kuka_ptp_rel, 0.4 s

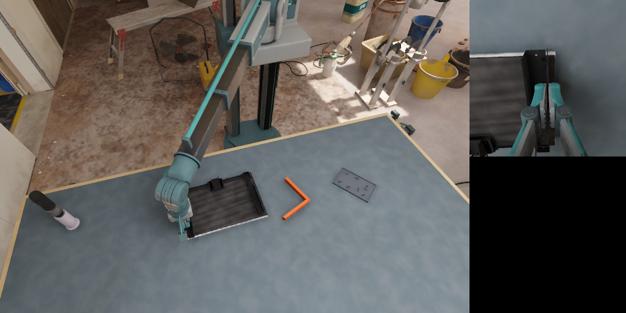R joints 35 82 223 223 -2 -83 144, 782 -517 72, -3 -2 -100, 3 -100 2, 2. Torso joints 690. Base. Camera 1178 -421 909, -59 14 -79, 26 96 -3

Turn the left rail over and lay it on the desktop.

PTP_REL {A1 0.68, A2 -0.72, A3 -4.6, A4 -4.6, A5 0.40, A6 0.18, A7 -0.73}
GRIP(0.4)
